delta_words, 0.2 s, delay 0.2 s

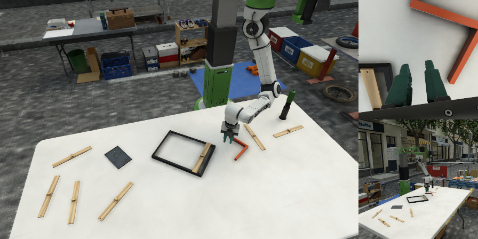R 255 956 844, -1 100 -1, 96 1 -29, 24. Base. Camera 1032, -2 68 73, 100 3 0

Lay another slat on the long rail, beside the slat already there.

R right 51 away 26 ccw 34
